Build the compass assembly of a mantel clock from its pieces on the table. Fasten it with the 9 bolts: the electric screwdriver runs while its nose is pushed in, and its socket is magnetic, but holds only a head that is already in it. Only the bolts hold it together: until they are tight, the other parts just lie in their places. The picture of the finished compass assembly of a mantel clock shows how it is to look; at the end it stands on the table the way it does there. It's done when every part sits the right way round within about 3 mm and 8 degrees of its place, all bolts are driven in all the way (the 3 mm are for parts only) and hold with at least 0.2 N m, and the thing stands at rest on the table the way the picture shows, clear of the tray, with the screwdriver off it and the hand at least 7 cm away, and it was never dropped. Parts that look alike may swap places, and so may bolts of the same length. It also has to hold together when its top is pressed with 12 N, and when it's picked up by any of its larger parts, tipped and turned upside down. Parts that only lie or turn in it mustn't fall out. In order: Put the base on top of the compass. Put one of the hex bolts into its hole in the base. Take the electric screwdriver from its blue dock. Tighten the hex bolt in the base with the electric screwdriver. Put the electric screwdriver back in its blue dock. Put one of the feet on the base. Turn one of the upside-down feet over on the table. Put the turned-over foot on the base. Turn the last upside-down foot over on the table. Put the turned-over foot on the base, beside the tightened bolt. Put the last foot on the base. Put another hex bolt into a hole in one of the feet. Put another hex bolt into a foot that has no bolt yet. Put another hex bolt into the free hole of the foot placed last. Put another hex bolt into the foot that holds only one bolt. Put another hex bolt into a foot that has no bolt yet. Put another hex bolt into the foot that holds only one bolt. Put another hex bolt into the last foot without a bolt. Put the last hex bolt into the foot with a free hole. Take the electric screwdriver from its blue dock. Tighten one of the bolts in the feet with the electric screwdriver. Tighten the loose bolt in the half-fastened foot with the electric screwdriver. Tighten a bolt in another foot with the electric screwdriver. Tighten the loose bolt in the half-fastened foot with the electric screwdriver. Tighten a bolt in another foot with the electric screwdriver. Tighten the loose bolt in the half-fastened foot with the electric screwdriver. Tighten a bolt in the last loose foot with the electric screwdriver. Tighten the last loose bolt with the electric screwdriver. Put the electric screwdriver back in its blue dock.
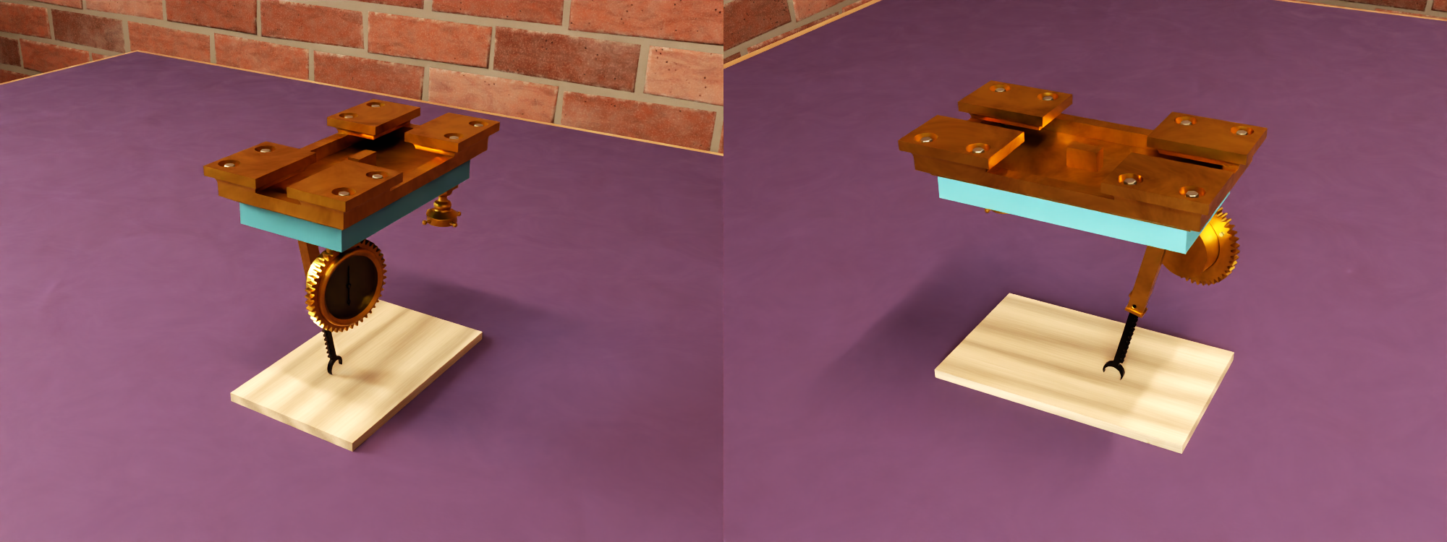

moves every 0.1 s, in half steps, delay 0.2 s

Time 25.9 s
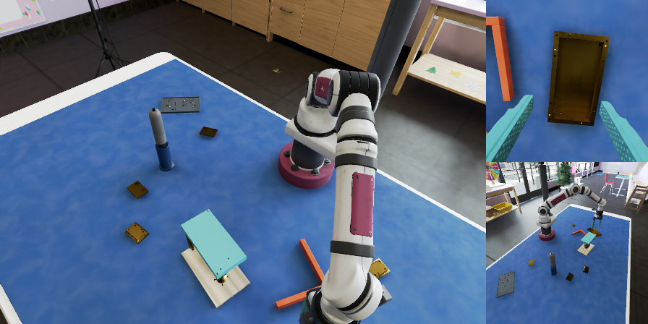C547 R533658285499600499522499403080

R506520494500500500460
R507530493498502499460
R507538493498502499472
R507542493
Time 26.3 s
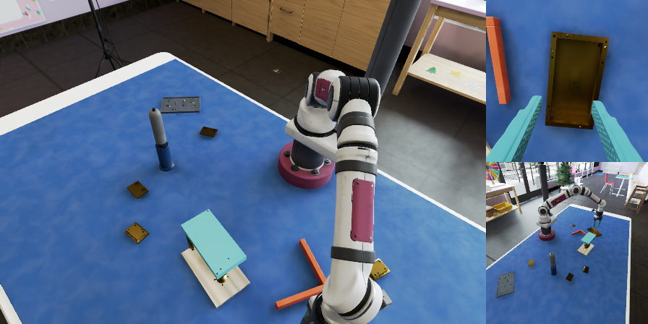C547 R534662284500600499522499402046

R507538493
R504532493
R502522497
R501514498
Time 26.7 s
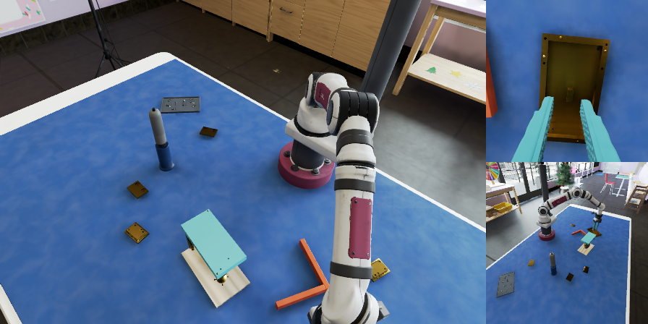C547 R535670282500600499521499402032

hold
hold
R500500500
hold
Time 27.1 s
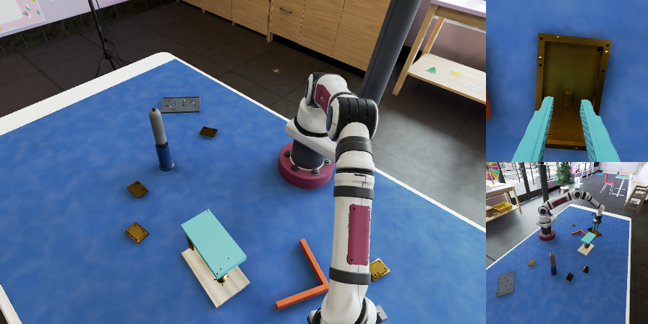C547 R536672282500600499521499402032

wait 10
R501504498
R500508496500502500492
R501514494
R502520497
R501520498
